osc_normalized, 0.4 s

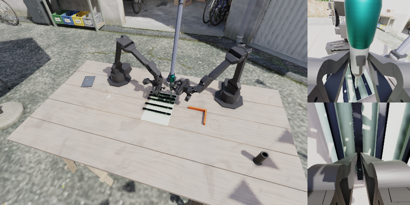R 195 -65 792, 0 0 -100, 100 0 0, 6. L 195 39 925, -32 -91 -26, -94 33 0, 29. Camera 1066 196 1683, -64 -22 -73, -29 96 -3

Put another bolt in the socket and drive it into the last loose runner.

[0.000, 0.000, 0.000, 0.000, 0.000, 0.000, 0.81, 0.001, -0.003, 0.012, 0.004, 0.010, 0.000, 0.43]
